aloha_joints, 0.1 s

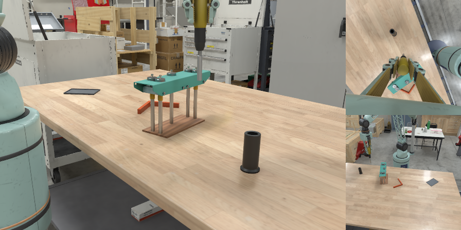R joints 69 9 112 -1 58 86, 231 -536 369, -1 -2 -100, -43 90 -1, 34. Torso joints 6. Base. Camera -618 -777 371, 90 33 -30, 35 -94 0
[1.204, 0.149, 1.962, -0.015, 1.015, 1.496, 0.19, 0.006, 0.000, 0.000, 0.000]

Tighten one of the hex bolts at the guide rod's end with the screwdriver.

[1.145, 0.093, 1.995, 0.001, 1.054, 1.546, 0.00, 0.006, 0.000, 0.000, 0.000]
